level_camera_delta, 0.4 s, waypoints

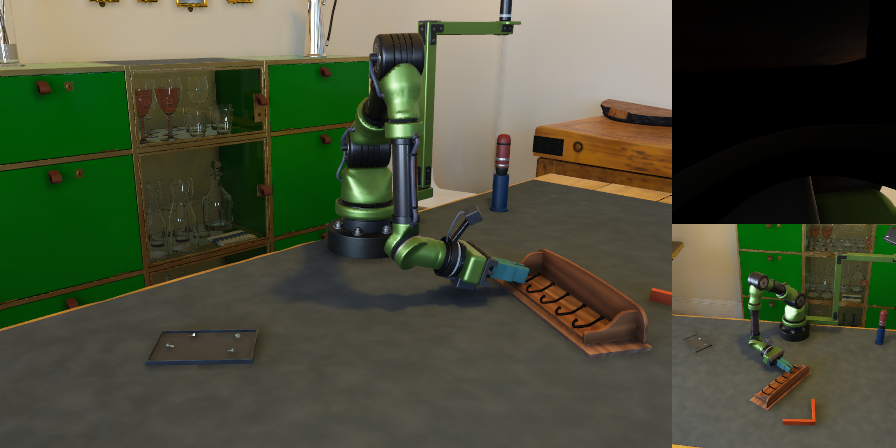R 320 410 1061, 93 29 21, -22 -2 98, 6. Camera 443, 0 29 96, 100 0 0

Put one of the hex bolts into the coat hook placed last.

R500501501500500501517
